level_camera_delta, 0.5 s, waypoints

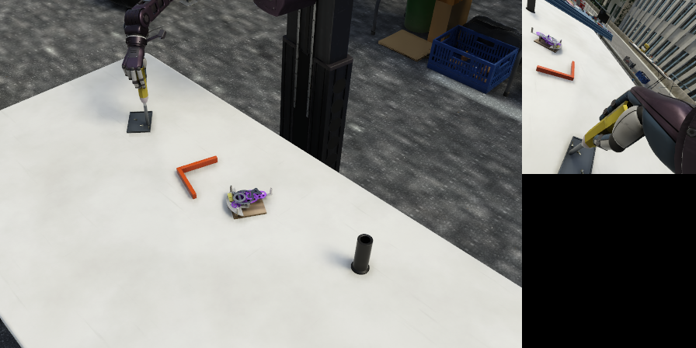R -372 995 1544, 7 99 -13, -14 -12 -98, 21, tips 12 12 104, 20 45 106, 5 47 105, -8 36 47, -18 35 42. Base. Camera 1164, 0 66 75, 100 -1 0

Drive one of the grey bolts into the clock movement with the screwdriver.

R445509522495554460486t500512498i499496498m500492496r500500500l500499501
